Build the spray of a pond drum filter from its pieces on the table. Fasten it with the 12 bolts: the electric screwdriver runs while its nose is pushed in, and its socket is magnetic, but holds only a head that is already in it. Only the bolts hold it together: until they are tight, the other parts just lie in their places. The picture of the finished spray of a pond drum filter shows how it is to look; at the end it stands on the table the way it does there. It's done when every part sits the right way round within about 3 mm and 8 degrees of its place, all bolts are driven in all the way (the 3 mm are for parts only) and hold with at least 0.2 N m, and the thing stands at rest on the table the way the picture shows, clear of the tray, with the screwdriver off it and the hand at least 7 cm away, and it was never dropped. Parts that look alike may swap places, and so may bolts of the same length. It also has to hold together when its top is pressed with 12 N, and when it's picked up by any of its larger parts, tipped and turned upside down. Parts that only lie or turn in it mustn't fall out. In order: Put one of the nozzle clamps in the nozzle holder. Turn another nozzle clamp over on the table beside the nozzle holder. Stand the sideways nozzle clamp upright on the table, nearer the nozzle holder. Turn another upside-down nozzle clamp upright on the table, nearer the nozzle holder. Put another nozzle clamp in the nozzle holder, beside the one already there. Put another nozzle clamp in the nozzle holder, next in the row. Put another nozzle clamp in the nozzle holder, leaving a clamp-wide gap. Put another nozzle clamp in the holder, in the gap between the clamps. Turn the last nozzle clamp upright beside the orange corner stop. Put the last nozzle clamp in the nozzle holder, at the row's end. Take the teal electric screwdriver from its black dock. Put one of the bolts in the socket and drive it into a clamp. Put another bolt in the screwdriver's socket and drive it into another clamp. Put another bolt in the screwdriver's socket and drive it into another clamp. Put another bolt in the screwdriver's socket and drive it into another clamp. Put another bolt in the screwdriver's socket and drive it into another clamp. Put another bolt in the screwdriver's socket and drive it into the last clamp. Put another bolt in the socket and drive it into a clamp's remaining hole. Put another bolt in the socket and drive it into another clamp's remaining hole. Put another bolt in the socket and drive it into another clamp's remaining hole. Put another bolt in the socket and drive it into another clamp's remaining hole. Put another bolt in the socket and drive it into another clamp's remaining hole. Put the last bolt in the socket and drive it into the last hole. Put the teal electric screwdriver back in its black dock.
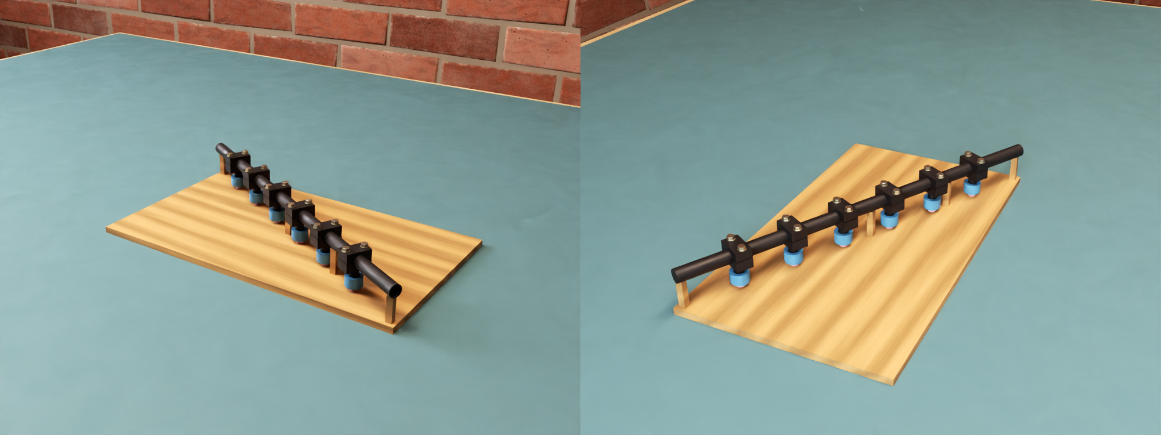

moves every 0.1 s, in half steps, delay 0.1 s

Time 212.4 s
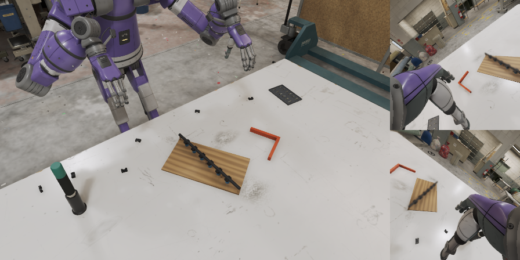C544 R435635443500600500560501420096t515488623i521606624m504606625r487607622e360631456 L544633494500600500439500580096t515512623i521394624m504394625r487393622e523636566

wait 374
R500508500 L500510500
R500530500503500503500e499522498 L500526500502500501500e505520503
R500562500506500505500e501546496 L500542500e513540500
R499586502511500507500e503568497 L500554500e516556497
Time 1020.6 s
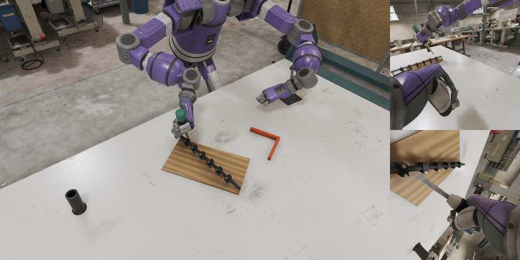C544 R480664422424536445565529429000t535564603i520537568m506536568r491534561e437623500 L579689500469589534588514545000t518459606i519446607m507455563r490457556e627633563

Rm499507492 L472506465511472503500
L472508465511472503500t500497499
R502498499501500496500 L472508465513472500500
R504500499500502492500 L473510466513472500500
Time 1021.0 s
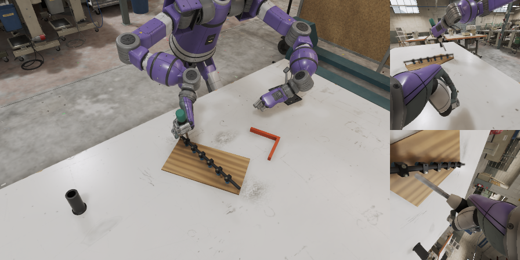C544 R480664422424536445565528429000t535564603i520537568m505536568r490534561e437623500 L573690493460585535577510563000t518459606i519446607m507455563r490457556e623634559

R507502496497504484500i501509489 L473510466511470503500
R513504496495506478500 L471510467511470503500
R515504493496506474500 L471508467511472501500e487496485
R517506493494508468500 L469508466511472501500
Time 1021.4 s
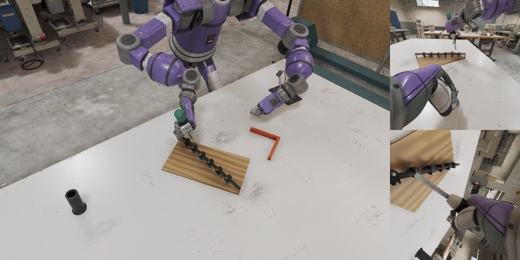C544 R482665421427543447565519427000t535564603i520537568m505536568r490534561e438623500 L567692485452581534562504579000t518459606i519446607m507455563r490457556e620636557

R517508493493508464500 L470510465511472503500
R519510494495508462500 L472510465513470502500
R520512498495510464500 L473510466513470502500
R521518506493510464500 L471508467511472501500
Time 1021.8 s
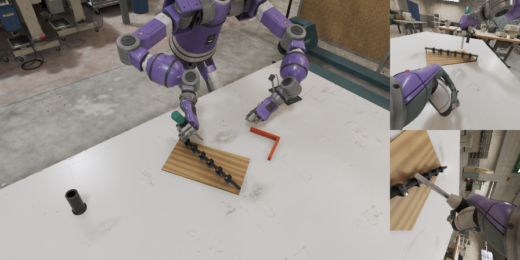C544 R486668419437558449563499422000t535564603i520537568m505536568r490534561e438624500 L560694478444577530544496590000t518459606i519446607m507455563r490457556e616635553

R523524520493508464500m500508492 L471510467511472501500
R523532535493508464500 L471508467513472500500e478488477
R527544553493508464500 L470508465513472502500
R528550563493508464500 L473508466511472503500
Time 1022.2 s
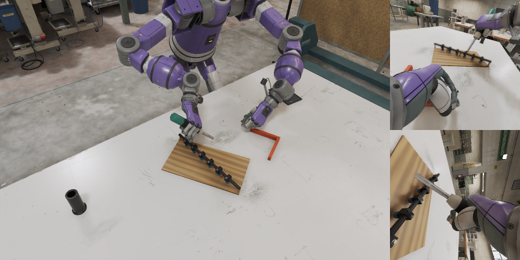C544 R492674424450570449555479419000t535564603i520537568m505536568r490534561e437626501 L554696471438574525525488596000t518459606i519446607m507455563r490457556e612634549

R528554571495510464500i500509488 L471510467511472501500
R528554571496510466500 L474512470511474501500
R529554568494508468500 L475514474511476501500i501506496
R531550560495506470500m501508492 L481516479508480500500
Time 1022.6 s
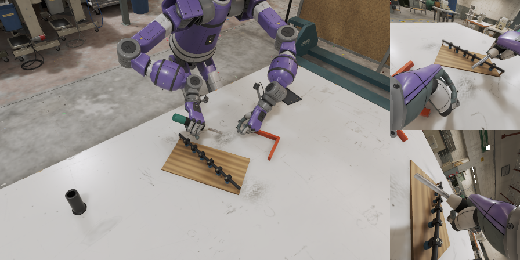C544 R498686439466578448542463417000t535564603i519537568m505536568r490534561e435630504 L548698464432571519506480598000t518459606i519446607m507455563r490457556e606633545

R531544547497506476500i501509489e516530497 L487516485504488501500
R530540535499506484500 L493516492502492499500
R525528520499502490500 L497512497
R518522511 L499508498
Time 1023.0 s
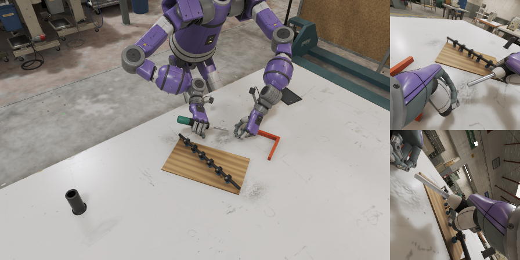C544 R505696448476581447532455417000t535564603i520537568m506536568r490534561e438637504 L545701461431571515497477597000t518459606i519446607m507455563r490457556e601634543

R512512505
R509506501
R504502501m500508492
Ri502509489
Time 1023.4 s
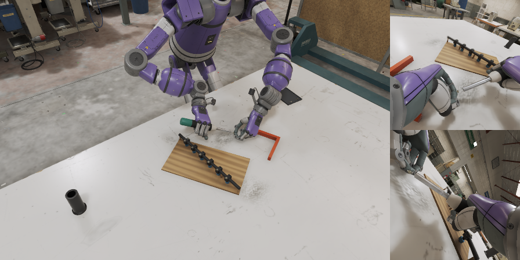C544 R507698449477581447532454417000t535564603i520537568m506536568r490534561e441641503 L545702461431571515497477597000t518459606i519446607m507455563r490457556e600635542

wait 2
R500498500500502500500m499508492
hold
R501498502
hold
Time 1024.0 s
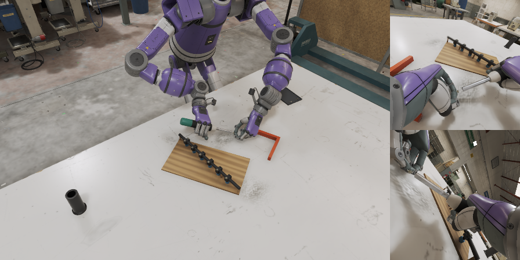C544 R507698449477581447531454417000t535564603i520537568m505536568r490534561e441641503 L545702461431571515497477597000t518459606i519446607m507455563r490457556e600635542

hold
Ri501509489
hold
hold
R500498500
hold
hold
Rm500508492
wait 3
Rr500509492
Rm501508492
hold
hold
Lt500498500
hold
Li501504497
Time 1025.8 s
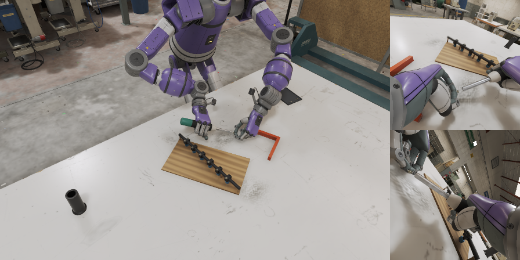C544 R507698449477581447531454417000t535564603i520537568m506536568r491534561e441641503 L545702461431571515497477597000t518459606i519446607m507455563r490457556e600635542

Rm499508492r499509492 Lt500499500m500500502r500501501
Lr500501502
Ri500509489 Lm500500503
Lr500500502
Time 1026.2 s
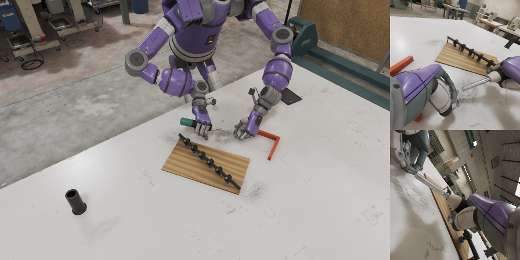C544 R507698449477581447531454417000t535564603i520537568m505536568r491534561e441641503 L545702461431571515497477597000t518459606i519446607m507455564r490458557e600635542

hold
hold
Ri501509489
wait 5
Ri502509489
hold
hold
hold
Rm501508492r499510493
hold
hold
hold
Ri501509489
hold
Rm499508492
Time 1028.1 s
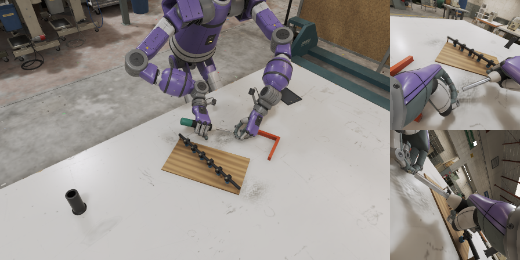C544 R507698449477581447532454417000t535564603i520537568m506537568r491534561e441641503 L545702461431571515497477597000t518459606i519446607m507455566r490458559e600635542

L498498501
L492496500502500501500
L489492499502498501500e498504501
L489492499m500500499r500500499
L494494500
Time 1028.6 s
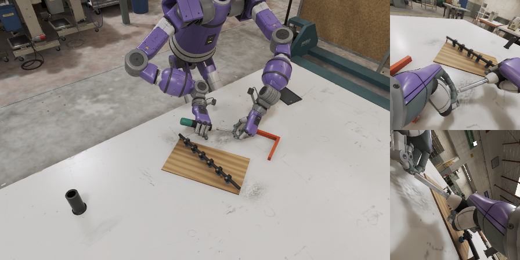C544 R507698449477581447531454417000t535564603i520537568m505537568r491534561e441641503 L543701460431570515497476597000t518459606i519446607m507455566r490458559e600635542

L494496500
L496498499i501503498e499508502
Ri501509489 L496498499m500500501
hold
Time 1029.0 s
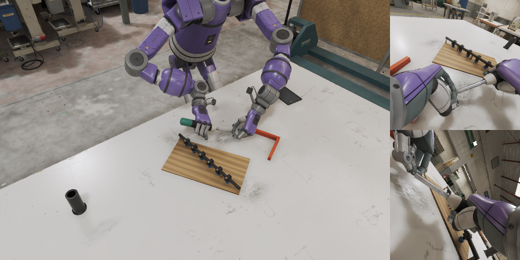C544 R507698449477581447532454417000t535564603i520537568m505537568r491534561e441641503 L542700460431570515497476597000t517459606i519446607m507455565r490458558e600635542

L498500501499500498500r500500501e499506502
Rr499509492
L499500502499500498500
L501500502500502494500e500502500
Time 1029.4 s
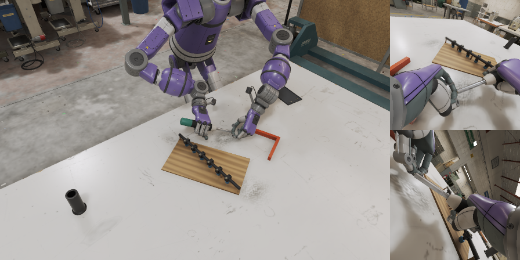C544 R507698449477581447532454417000t535564603i520537568m505536568r490534561e441641503 L542700460431571515496476597000t517459606i520446607m507455566r490458559e600636543

Rm501508492 L500498500500502487500
L500498500500504481500e494490494
L500496500502504479500t500498499
L500498500501502483500e491492492
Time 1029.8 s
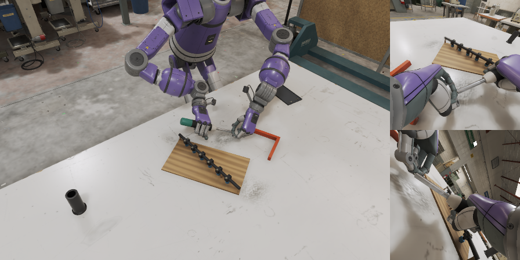C544 R507698449477581446532454417000t535564603i520537568m506536568r490534561e441641503 L542700460439578517496476597000t518459606i520446607m507455566r490458559e599635542

L500498500499502490500
hold
hold
Rm499507492
L500500500
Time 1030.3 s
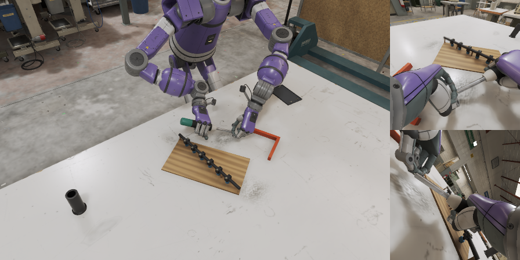C544 R507698449477581446532454417000t535564603i520537568m506536568r490534561e441641503 L543700460444581517496476597000t518459606i520446607m507455566r490458559e598634542

hold
L498500501i500503498
Le498508501
L498498501
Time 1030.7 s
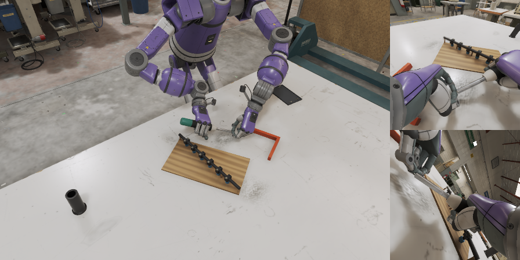C544 R507698449477581447532454417000t535564603i520537568m505536568r490534561e441641503 L543700460444581517496476597000t517459606i519446607m507455566r490458559e598634542

L498500501t501498499
hold
hold
hold
